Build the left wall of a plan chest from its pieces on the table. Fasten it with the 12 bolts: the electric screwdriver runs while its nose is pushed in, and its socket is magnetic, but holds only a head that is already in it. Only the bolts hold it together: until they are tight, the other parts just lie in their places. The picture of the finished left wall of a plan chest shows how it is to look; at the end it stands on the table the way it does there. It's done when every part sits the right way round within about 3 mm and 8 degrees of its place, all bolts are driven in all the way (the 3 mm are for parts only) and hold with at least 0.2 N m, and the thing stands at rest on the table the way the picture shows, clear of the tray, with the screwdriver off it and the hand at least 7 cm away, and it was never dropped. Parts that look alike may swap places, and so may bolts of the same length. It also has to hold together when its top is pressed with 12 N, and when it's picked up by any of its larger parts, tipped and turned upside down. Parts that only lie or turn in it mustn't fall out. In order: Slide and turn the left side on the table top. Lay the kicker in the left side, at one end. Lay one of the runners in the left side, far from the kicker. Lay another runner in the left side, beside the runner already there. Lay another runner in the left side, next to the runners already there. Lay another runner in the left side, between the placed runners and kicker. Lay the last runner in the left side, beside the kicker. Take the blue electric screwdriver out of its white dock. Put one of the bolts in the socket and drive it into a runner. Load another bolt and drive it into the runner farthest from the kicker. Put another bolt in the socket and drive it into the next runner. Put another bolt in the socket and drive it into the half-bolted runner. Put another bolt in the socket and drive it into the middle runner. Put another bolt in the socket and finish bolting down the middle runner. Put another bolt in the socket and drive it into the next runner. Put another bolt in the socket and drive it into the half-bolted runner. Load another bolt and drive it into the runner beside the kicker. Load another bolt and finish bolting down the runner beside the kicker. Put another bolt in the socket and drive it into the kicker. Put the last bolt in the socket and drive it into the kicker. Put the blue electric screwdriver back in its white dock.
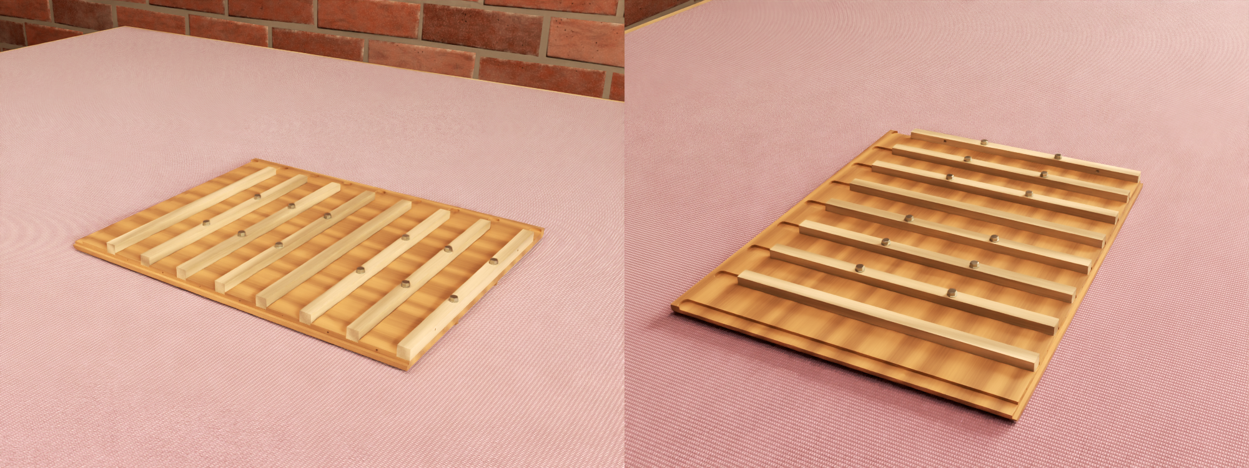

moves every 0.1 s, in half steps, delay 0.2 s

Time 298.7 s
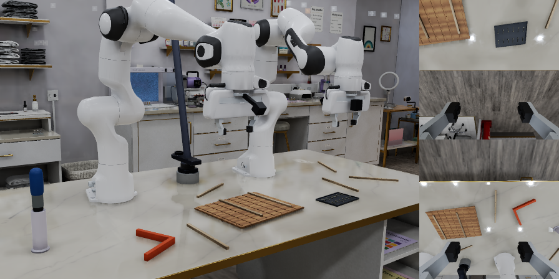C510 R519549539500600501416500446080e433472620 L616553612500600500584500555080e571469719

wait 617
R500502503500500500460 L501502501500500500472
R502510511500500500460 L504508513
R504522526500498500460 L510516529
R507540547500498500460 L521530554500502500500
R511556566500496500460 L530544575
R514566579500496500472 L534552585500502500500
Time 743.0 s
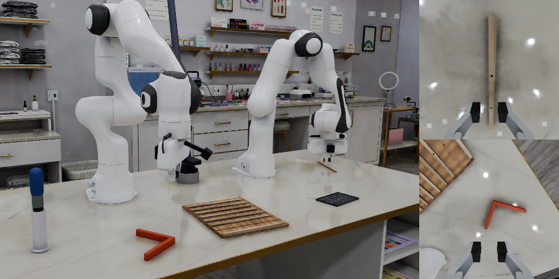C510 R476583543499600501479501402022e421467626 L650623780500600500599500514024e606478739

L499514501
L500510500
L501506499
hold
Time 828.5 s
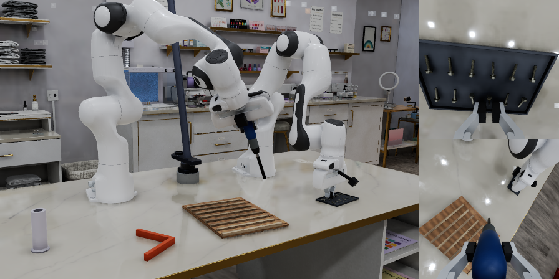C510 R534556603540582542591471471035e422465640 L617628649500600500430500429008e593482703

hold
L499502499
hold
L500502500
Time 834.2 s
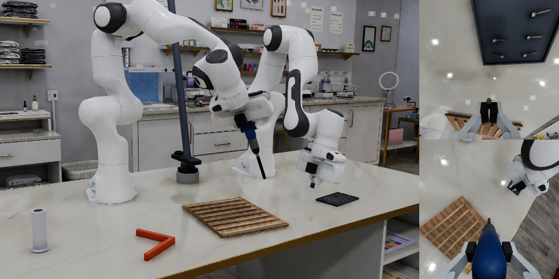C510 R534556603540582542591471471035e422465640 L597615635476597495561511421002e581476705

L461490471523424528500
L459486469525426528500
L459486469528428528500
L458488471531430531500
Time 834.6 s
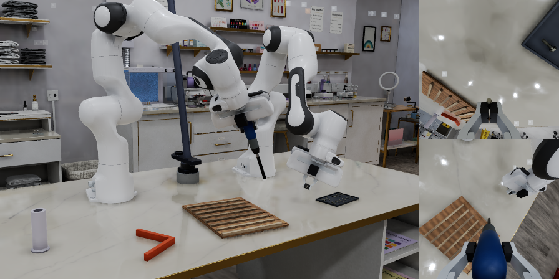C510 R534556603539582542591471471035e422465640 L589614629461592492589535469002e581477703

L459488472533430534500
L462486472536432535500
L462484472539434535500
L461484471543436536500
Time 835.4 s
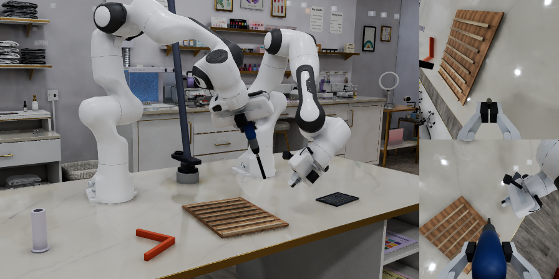C510 R534556603540582542591471471035e422465640 L573608618433573486546555569002e582481698

L465486473552454540500
L465486475552456540500
L463490477545464535500
L461498481537474529500
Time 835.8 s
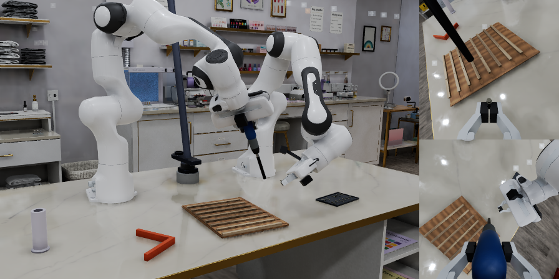C510 R534556603540582542591471471035e422465640 L564605612421558483502530595002e583484694

L458508484522486518500
L458518486508494509500
L465518491501498501500
L478512496
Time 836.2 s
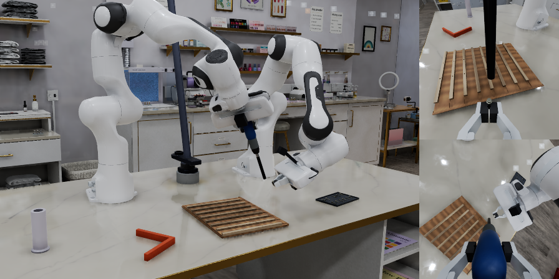C510 R534556603540582542591471471035e422465640 L555605608413546481478500598002e585487691

L487506498
hold
hold
hold
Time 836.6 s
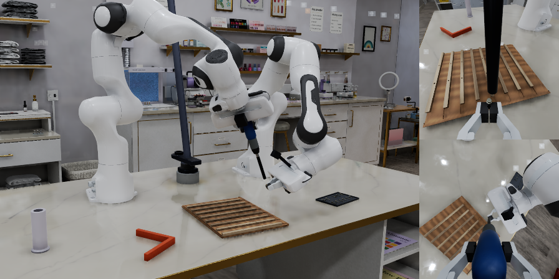C510 R534556603540582542591471471035e422465640 L550607607413546480478500598002e584489688

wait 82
R500500500
R502508496
R505516493
R507520496
R506516500
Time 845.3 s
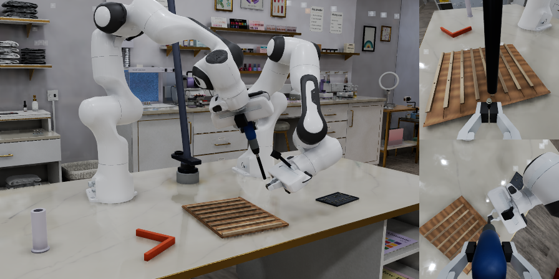C510 R534557603540582542591471471035e422465639 L551607607413546480478500597002e584489688

R504514502 L500498500
R503512500
R503510500
R504510502
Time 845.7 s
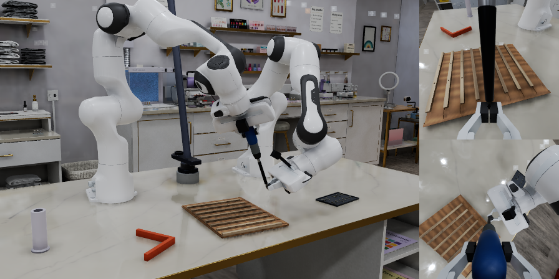C510 R535561602540582542591471470035e424466637 L551607607413546480478500597002e584489688

R504510502
R504510502
hold
R501504501
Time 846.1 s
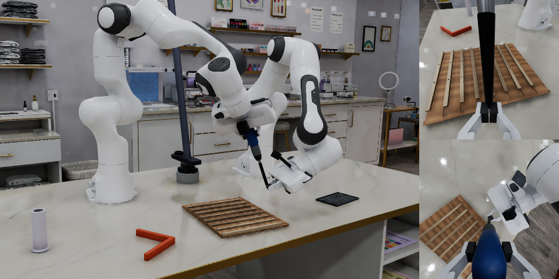C510 R536562603540581542591471471035e425466637 L551608607413546480478500597001e584489688

R499498501
R496494501
hold
hold
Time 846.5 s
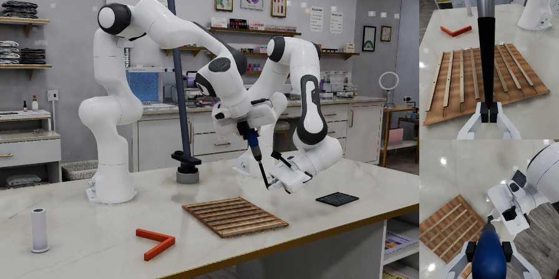C510 R536562603539582542591471471035e425466637 L551608607413546480478500597002e584489688

R500500500
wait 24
L500500500500498500518
hold
R500500500
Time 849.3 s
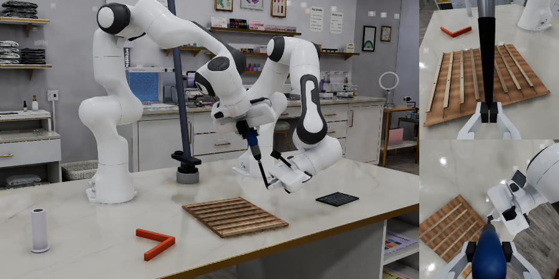C510 R535561603540582542591471470035e425466637 L551607607413546480478500598002e584489688

hold
hold
hold
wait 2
R499498499 L503500500
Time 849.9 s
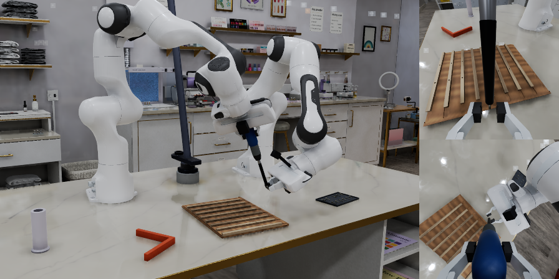C510 R535562603540582542591471470035e425466637 L551607607414546480477500597020e584489688

R495498497 L513496502
R490498495 L524490506499502499496
R483498499500506503500 L540486512497504494500
R476502503500516508500 L551488518494506484496
R471504513498532515500 L565500528488514465500
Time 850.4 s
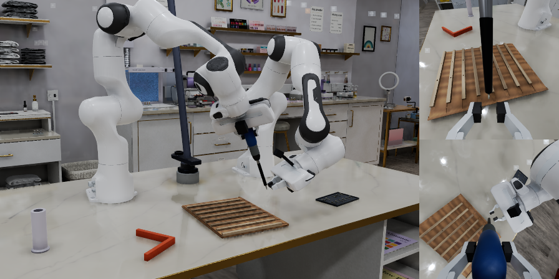C510 R534562602540582542591471470035e424466637 L554606607414547480478501597018e584488689

R471508521499544523500 L573512539483522448500
R473508527499552523500 L580522547481530439500
R473512530500556521500 L585526553482536435500
R473510530500558518500 L588528553485540435503
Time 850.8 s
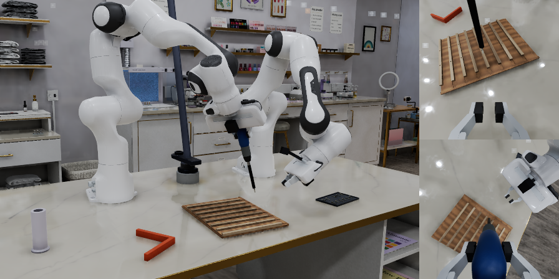C510 R529563604538586533585481452035e419465643 L566606613424563483488512599016e582483695

R473510530502558517500 L588526550488542438500
R473508527503558516500 L588526550490544444495
R475510525506556513500e482504543 L588524550493546447500
R477512523507548510500 L588522550497546452500
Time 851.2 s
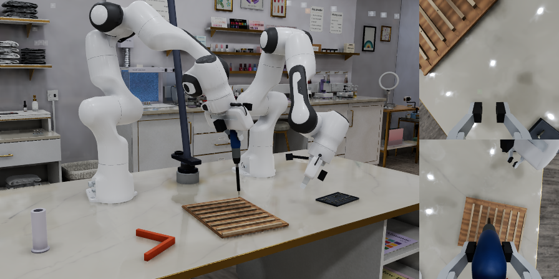C510 R522566611536592517555494417035e413465651 L587612625458590491528522593019e578478700

R482518519505536506500 L585518550500546457500
R489522512503520503500 L585522550502546463500
R495524507501508501500 L578528548502544469500
R500520503501502501500 L559534539501534480500
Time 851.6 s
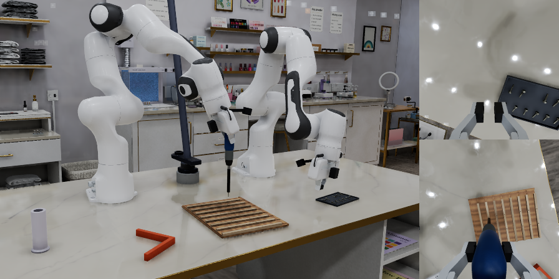C510 R518568615534594510528500404035e410466658 L603616634484599497559512580014e577477701

R500514500 L535534525501522489500
R500506500 L516526512500510494500
L504516504
R500498500500502500500
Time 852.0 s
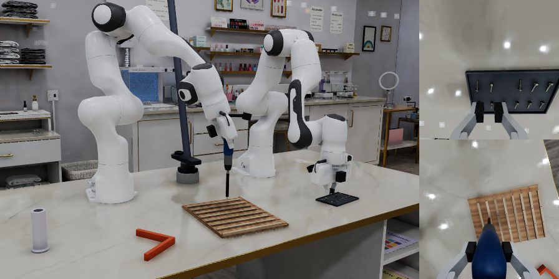C510 R518573616533594509524501403035e413465656 L616623642499600500579501562014e580480698

L500504500501500499500
hold
hold
hold
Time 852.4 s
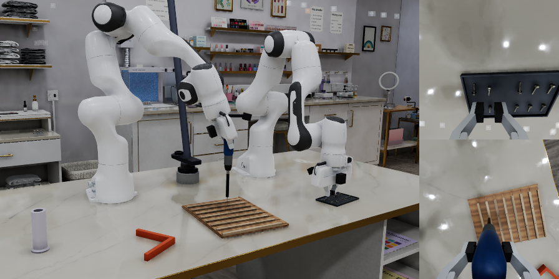C510 R518573616533594509523501403035e413465656 L616624642500600501579500561014e581481697

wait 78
R500500500 L499502501500502500496
R500502500 L499504501500504500500
R501506499 L496508501500508500500
R502508496 L496510501500508500500
R502508496 L499512501500508500500
